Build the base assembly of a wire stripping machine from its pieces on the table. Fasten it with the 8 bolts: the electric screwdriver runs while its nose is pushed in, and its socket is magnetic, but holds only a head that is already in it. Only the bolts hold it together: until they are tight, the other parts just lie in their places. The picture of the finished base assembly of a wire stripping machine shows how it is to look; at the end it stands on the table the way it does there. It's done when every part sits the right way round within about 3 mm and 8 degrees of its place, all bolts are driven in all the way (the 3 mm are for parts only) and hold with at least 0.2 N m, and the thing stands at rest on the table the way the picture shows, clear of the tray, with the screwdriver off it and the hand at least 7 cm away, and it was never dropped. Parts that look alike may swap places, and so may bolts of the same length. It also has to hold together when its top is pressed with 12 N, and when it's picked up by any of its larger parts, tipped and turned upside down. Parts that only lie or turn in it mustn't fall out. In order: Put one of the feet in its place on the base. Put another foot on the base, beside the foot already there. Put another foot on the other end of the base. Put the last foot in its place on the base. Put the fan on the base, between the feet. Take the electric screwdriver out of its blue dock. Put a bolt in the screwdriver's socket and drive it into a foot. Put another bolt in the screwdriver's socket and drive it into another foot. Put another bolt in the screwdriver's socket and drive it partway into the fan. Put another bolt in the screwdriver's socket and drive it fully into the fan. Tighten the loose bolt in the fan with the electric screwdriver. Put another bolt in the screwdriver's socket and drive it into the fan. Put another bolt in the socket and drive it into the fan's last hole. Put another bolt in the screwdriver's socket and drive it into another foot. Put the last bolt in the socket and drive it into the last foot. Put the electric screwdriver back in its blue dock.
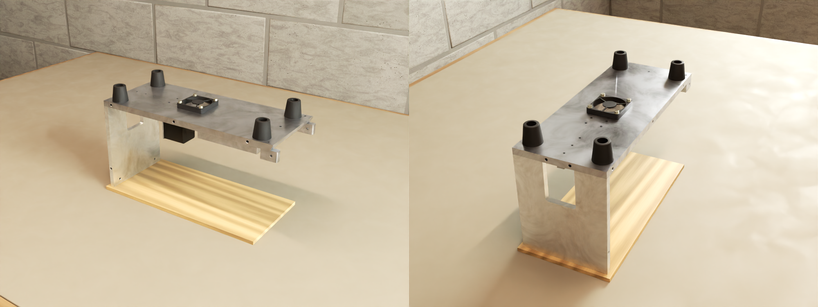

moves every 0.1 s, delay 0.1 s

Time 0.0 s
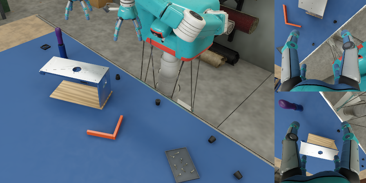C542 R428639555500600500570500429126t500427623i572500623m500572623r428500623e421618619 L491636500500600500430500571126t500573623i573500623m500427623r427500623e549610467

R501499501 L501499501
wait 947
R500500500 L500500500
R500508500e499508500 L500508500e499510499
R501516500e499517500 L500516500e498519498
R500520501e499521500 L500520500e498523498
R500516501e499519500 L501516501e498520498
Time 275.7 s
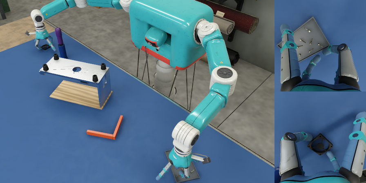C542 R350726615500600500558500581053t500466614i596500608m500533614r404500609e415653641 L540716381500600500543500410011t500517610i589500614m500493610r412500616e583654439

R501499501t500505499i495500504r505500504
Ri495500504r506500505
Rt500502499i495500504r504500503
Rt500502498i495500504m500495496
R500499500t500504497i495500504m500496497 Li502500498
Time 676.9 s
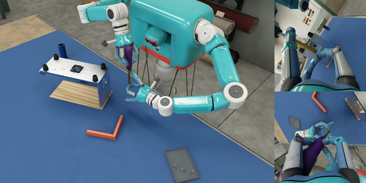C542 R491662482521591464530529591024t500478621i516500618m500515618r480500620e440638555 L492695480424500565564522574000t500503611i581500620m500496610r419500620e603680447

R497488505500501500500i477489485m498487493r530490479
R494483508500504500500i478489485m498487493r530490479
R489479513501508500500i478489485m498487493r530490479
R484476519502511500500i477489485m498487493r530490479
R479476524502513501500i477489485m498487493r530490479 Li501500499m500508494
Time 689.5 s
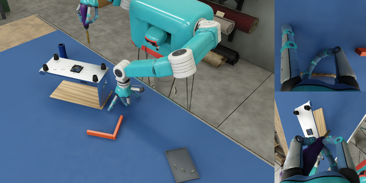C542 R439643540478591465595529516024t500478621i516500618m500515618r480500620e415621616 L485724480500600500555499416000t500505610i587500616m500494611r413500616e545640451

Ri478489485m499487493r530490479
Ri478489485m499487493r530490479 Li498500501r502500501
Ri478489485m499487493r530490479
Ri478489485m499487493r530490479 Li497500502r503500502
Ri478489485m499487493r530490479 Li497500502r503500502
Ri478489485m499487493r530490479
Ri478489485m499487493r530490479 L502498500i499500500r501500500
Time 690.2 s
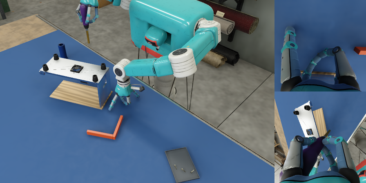C542 R439643540478591465595529516024t500478621i516500618m500515618r480500620e415621616 L486723480500600500555499416000t500505610i581500620m500494611r418500620e545640451

Ri478489485m499487493r530490479 L506498500
Ri478489485m499487493r530490479 L511498500
Ri478489485m499487493r530490479 L517499500i497500501r503500501
Ri478489485m499487493r530490479 L521499500i496500502r504500502
Ri478489485m499487493r530490479 L523499500i496500502m500509493r504500502
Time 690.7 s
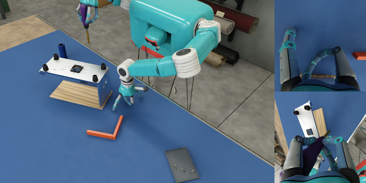C542 R439643540478591465595529516024t500478621i516500618m500515618r480500620e415621616 L492723480500600499555499417000t500505610i579500620m500494611r421500620e550639448

Ri478489485m499487493r530490479 L522499500i496500502r504500502
Ri478489485m499487493r530490479 L521499499
Ri478489485m499487493r530490479 L518500499
Ri478489485m499487493r530490479 L512503500
Ri478489485m499487493r530490479 L505505501t500497498m500505496
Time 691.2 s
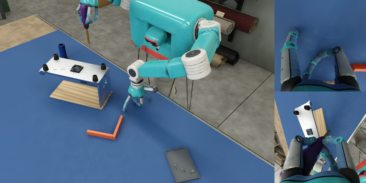C542 R439643540478591465595529516024t500478621i516500618m500515618r480500620e415621616 L502724479500600499555500416000t500505610i575500622m500494611r424500622e557638445

Ri478489485m499487493r530490479 L502505500t500499500i501500500m500501500r501500500
Ri478489485m499487493r530490479 L502506500t500501500m500499500r501500500
Ri478489485m499487493r530490479 L502506501t500503500i499500500m500497500
Ri478489485m499487493r530490479 Lt500504500i499500500m500496500
Ri478489485m499487493r530490479 L502506501t500503500m500497500r501500501
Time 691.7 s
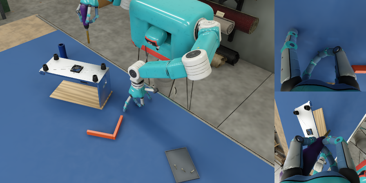C542 R439643540478591465595529516024t500478621i516500618m500515618r480500620e415621616 L502725479500600500555499417002t500507611i577500621m500492611r423500621e557639445

Ri478489485m499487493r530490479 L502505501i499500501
Ri478489485m499487493r530490479 L502502501
Ri477489485m499487493r530490479 L502498501500502500500i498500501
Ri477489485m499487493r530490479 L501494500500505500500r502500501
Ri478489485m499487493r530490479 L501491500500513501500
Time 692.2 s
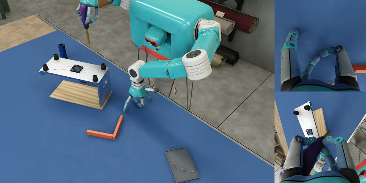C542 R439643540478591465595529516024t500478621i516500618m500515618r480500620e415621616 L502724479501600500552500415005t500509611i575500622m500490611r424500622e557638445

Ri478489485m499487493r530490479 L500490501500525501500i503500499r499500500
Ri478489485m499487493r530490479 L500492501500535500500t500501500i512500494r489500494
Ri477489485m499487493r530490479 L500494501500540500500i516500491r487500493e499494501
Ri477489485m499487493r530490479 L500495500500542500500i514500491r489500493
Ri478489485m499487493r530490479 L501496501500543500500i510500492r491500493
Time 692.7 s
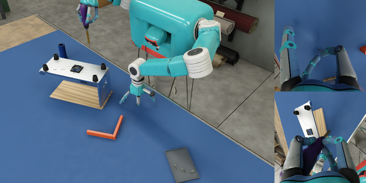C542 R439643540478591465595529516024t500478621i516500618m500515618r480500620e415620616 L502721479500600500490500401006t500510611i589500614m500490611r412500615e558636445

Ri478489485m499487493r530490479 L501496501500544500500i505500496r493500494
Ri477489485m499487493r530490479 L501495500500544500500i503500497r491500493
Ri477489485m499487493r530490479 L501495500500543500500t500501501i503500497e500496501
Ri478489485m499487493r530490479e501498501 L501496501500543501500i503500497r497500497
Ri478489485m499487493r530490479 L501495501500543500500i502500498r498500498
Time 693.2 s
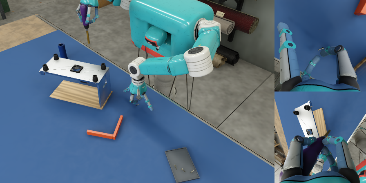C542 R439643540478591465595529516024t500478621i516500618m500515618r480500620e415620616 L502720479500600500420500441007t500510611i592500612m500490611r405500609e558634445

Ri477489485m499487493r530490479 L501495500500543500500i502500498r499500499
Ri477489485m499487493r530490479 L501496500500544500500
Ri477489485m499487493r530490479 L501495500500544500500
Ri478489485m499487493r530490479 L501495501500543500500
Ri478489485m499487493r530490479 L501495501500543501500
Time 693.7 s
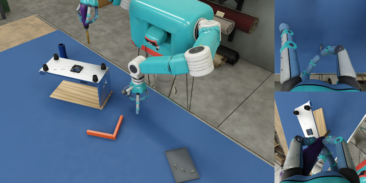C542 R439643540478591465595529516024t500478621i516500618m500515618r480500620e415620616 L503718479501600500402501519007t500510611i590500614m500490611r404500609e559634445

Ri477489485m499487493r530490479 L500495501500543501500e500496501
Ri477489485m499487493r530490479 L500495500500542500500
Ri477489485m499487493r530490479 L501495500500538500500
Ri477489485m499487493r530490479 L501496500500529500500
Ri478489485m499487493r530490479 L501498501500518500500
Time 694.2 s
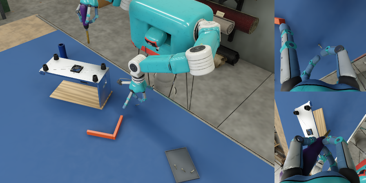C542 R439643540478591465595529516024t500478621i516500618m500515618r480500620e415621616 L503716479500600500439500579007t500510611i590500614m500490611r404500609e559633445

Ri478489485m499487493r530490479 L500498501500508500500
Ri477489485m499487493r530490479
Ri477489485m499487493r530490479
Ri477489485m499487493r530490479
Ri477489485m499487493r530490479
Ri477489485m499487493r530490479
Ri477489485m499487493r530490479
Ri477489485m499487493r530490479
Ri477489485m499487493r530490479
Ri477489485m499487493r530490479
Ri477489485m499487493r530490479
Ri477489485m499487493r530490479
Ri477489485m499487493r530490479
Ri477489485m499487493r530490479
Ri477489485m499487493r530490479
Ri477489485m499487493r530490479
Ri477489485m499487493r530490479
Ri477489485m499487493r530490479
Ri477489485m499487493r530490479
Ri477489485m499487493r530490479
Ri477489485m499487493r530490479
Ri477489485m499487493r530490479
Ri477489485m499487493r530490479
Ri477489485m499487493r530490479
Ri477489485m499487493r530490479
Ri477489485m499487493r530490479
Ri477489485m499487493r530490479
Ri477489485m499487493r530490479
Ri477489485m499487493r530490479
Ri477489485m499487493r530490479
Ri477489485m499487493r530490479
Ri477489485m499487493r530490479
Ri477489485m499487493r530490479
Ri477489485m499487493r530490479
Ri477489485m499487493r530490479
Ri477489485m499487493r530490479
Ri477489485m499487493r530490479
Ri477489485m499487493r530490479
Ri477489485m499487493r530490479
Ri477489485m499487493r530490479
Ri477489485m499487493r530490479
Ri477489485m499487493r530490479
Ri477489485m499487493r530490479
Ri477489485m499487493r530490479
Ri477489485m499487493r530490479
Ri477489485m499487493r530490479
Ri477489485m499487493r530490479
Ri477489485m499487493r530490479
Ri477489485m499487493r530490479
Ri477489485m499487493r530490479
Ri477489485m499487493r530490479
Ri477489485m499487493r530490479
Ri477489485m499487493r530490479
Ri477489485m499487493r530490479
Ri477489485m499487493r530490479
Ri477489485m499487493r530490479
Ri477489485m499487493r530490479
Ri477489485m499487493r530490479
Ri477489485m499487493r530490479
Ri477489485m499487493r530490479
Ri477489485m499487493r530490479
Ri477489485m499487493r530490479
Ri477489485m499487493r530490479
Ri477489485m499487493r530490479
Ri477489485m499487493r530490479
Ri477489485m499487493r530490479
Ri477489485m499487493r530490479
Ri477489485m499487493r530490479
Ri477489485m499487493r530490479
Ri477489485m499487493r530490479
Ri477489485m499487493r530490479
Ri477489485m499487493r530490479
Ri477489485m499487493r530490479
Ri477489485m499487493r530490479
Ri477489485m499487493r530490479 L501501501
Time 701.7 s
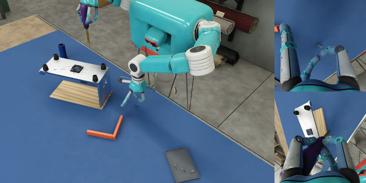C542 R439643540478591465595529516024t500478621i516500618m500515618r480500620e415621616 L503716479500600500445500583007t500510611i590500614m500490611r404500609e559633445

Ri477489485m499487493r530490479 L500504501
Ri477489485m499487493r530490479 L500508501
Ri477489485m499487493r530490479 L500511501
Ri477489485m499487493r530490479 L500513501
Ri477489485m499487493r530490479 L500512501
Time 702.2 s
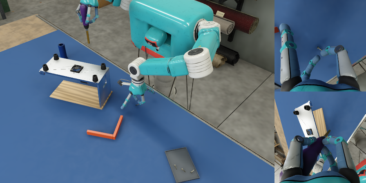C542 R439643540478591465595529516024t500478621i516500618m500515618r480500620e415621616 L502722480500600500445500583007t500510611i590500614m500490611r404500608e558637445

Ri477489485m499487493r530490479 L501510501
Ri477489485m499487493r530490479 L502508501
Ri477489485m499487493r530490479 L501505501
Ri477489485m499487493r530490479 L500503500
Ri477489485m499487493r530490479 L501502500i505500496
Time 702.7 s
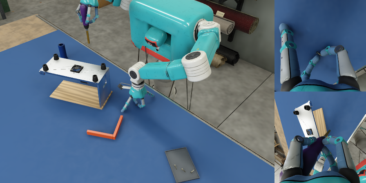C542 R439643540478591465595529516024t500478621i516500618m500515618r480500620e415621616 L502727480500600500445500583007t500510611i591500613m500490611r404500608e557640445

Ri477489485m499487493r530490479 Li505500496
Ri477489485m499487493r530490479 L501501500i505500496
Ri477489485m499487493r530490479 Li504500496
Ri477489485m499487493r530490479 Lm500499501
Ri477489485m499487493r530490479 Lt500500501
Ri477489485m499487493r530490479 Li503500497
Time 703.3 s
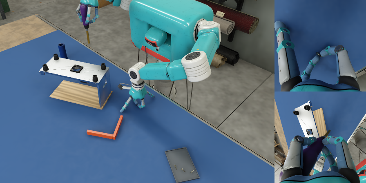C542 R439643540478591465595529516024t500478621i516500618m500515618r480500620e415621616 L502727480500600500445500583007t500510611i595500610m500490611r404500608e557640445

Ri477489485m499487493r530490479
Ri477489485m499487493r530490479
Ri477489485m499487493r530490479 Lt500497501i502500498m500503501
Ri477489485m499487493r530490479 Lt500496501m500504501
Ri477489485m499487493r530490478 Lt500496500m500505500
Ri477489485m499487493r530490478 Lt500495500m500505500
Ri477489485m499487493r530490479 Lt500499499m500502499
Ri477489485m499487493r530490479 Lt500498498i501500499m500504497r502500502
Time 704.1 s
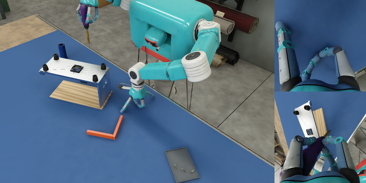C542 R439643540478591465595529516024t500478621i516500618m500515618r480500620e415621616 L502727480500600500445500583000t500505611i594500611m500494611r404500608e557640445

Ri477489485m499487493r530490479 L501501501i499500501m500505496r505500504
Ri477489485m499487493r530490478 Lt500497498i498500502
Ri477489485m499487493r530490478 Lr505500504
Ri477489485m499487493r530490479 Li497500502r505500504
Ri477489485m499487493r530490479
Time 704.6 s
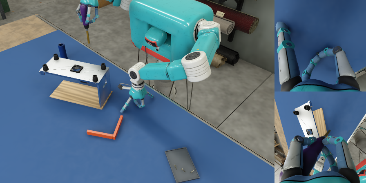C542 R439643540478591465595529516024t500478621i516500618m500515618r480500620e415621616 L502727480500600500445500583000t500505610i594500611m500494610r407500611e557640445

Ri477489485m499487493r530490479 Lr505500504
Ri477489485m499487493r530490478 Li495500504r505500504
Ri477489485m499487493r530490478
Ri477489485m499487493r530490479 L501498501r504500503
Ri477489485m499487493r530490479 L501495501
Ri477489485m499487493r530490479 L501491500t500497498m500506497
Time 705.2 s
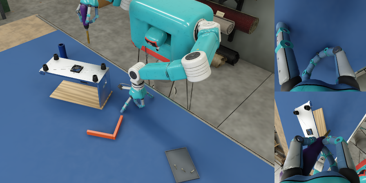C542 R439643540478591465595529516024t500478621i516500618m500515618r480500620e415621616 L502727480500600500445500583000t500505610i592500612m500494610r409500613e557640445

Ri477489485m499487493r530490478 L501485500t500496498i496500503m500506496r504500503
Ri477489485m499487493r530490478 L501480501t500496497i496500503m500507495r505500503
Ri477489485m499487493r530490479 L501481501t500495496i496500503m500508494r505500503
Ri477489485m499487493r530490479 L501486501t500494496i496500503m500509493r505500503
Ri477489485m499487493r530490479 L500491500i498500501r506500503
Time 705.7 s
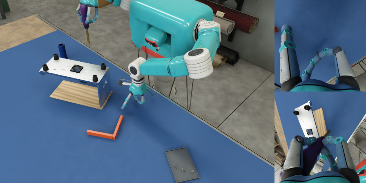C542 R439643540478591465595529516024t500478621i516500618m500515618r480500620e415621616 L503719480500600500445500583000t500505610i586500617m500494611r416500617e559636445

Ri477489485m499487493r530490478 Lr506500503
Ri477489485m499487493r530490478 Lr505500503
Ri477489485m499487493r530490479 Lr505500502
Ri477489485m499487493r530490479
Ri477489485m499487493r530490478
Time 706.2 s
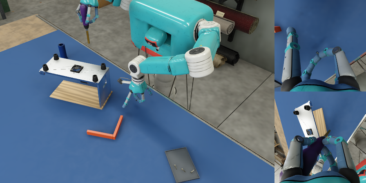C542 R439643540478591465595529516024t500478621i516500618m500515618r480500620e415621616 L502718480500600500445500583000t500505611i581500620m500494611r423500621e559635445

Ri477489485m499487493r530490478
Ri477489485m499487493r530490479
Ri477489485m499487493r530490479
Ri477489485m499487493r530490478
Ri477489485m499487493r530490478
Ri477489485m499487493r530490479 L501496501501497501500
Ri477489485m499487493r530490479 L501493500502493502500
Ri477489485m499487493r530490478 L501492499503488503500
Ri477489485m499487493r530490478 L501492500504483503500e511495497
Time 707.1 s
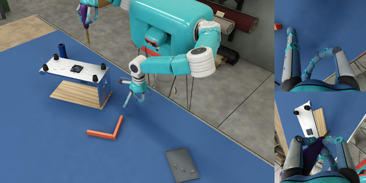C542 R439643540478591465595529516024t500478621i516500618m500515618r480500620e415621616 L502716480498600503436496577000t500505611i581500620m500494611r425500622e561635444

Ri477489485m499487493r530490478 L501491499506476504500
Ri477489485m499487493r530490479 L501491499509471505500
Ri477489485m499487493r530490479 L502492498511468505500
Ri477489485m499487493r530490478 L502493498511467504500
Ri477489485m499487493r530490478 L502493499513466503500
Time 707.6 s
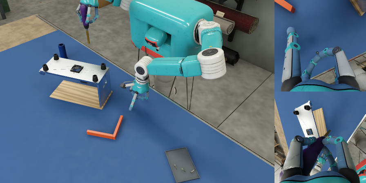C542 R439643540478591465595529516024t500478621i516500618m500515618r480500620e415621616 L503713479485598515407481530000t500505611i581500620m500494611r425500622e572635441

R501498500i477489485m499487493r530490478 L501493499514466503500e521501497
R504497497i477489485m499487493r530490479 L501494498515467502500
R508497493500499500500i477489485m499487493r530490479 L501493497516468501500t500495496
R514496487500497500500i477489485m499487493r530490478 L502494497517468499500
R520495481500495500500i477489485m499487493r530490478 L502493498518469499500
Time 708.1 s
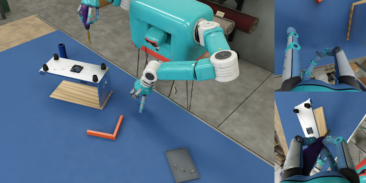C542 R442643537479591465594528518024t500478621i516500618m500515618r480500620e415620611 L502710478469591528409480463000t500505611i581500620m500494611r425500622e583636440

R526494475500493500500i477489485m499487493r530490479 L502493498520470498500
R530493470500491500500i477489485m499487493r530490479 L501493498521470497500e516501500
R533494468500490500500i477489485m499487493r530490479e512495460 L501494498521471497500
R533495468500489500500i477489485m499487493r530490478 L501494498522472496500e515503501
R533496467501488500500i477489485m499487493r530490478 L502494498524473494500
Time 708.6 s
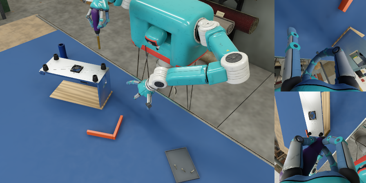C542 R458641520486592463590528534024t500478621i516500618m500515618r480500620e421617590 L503707477454579541445511417000t500505611i581500620m500494611r425500622e593639440

R534491465500487500500i477489485m499487493r530490479 L501491496524474494500
R533494465499488500500i477489485m499487493r530490479 L502495498525475493500
R532494464499488500500i477489485m499487493r530490479 L501494497526476493500
R532494465499488500500i477489485m499487493r530490479 L501493498526478493500
R532495466499488500500i477489485m499487493r530490479 L501493498527479492500
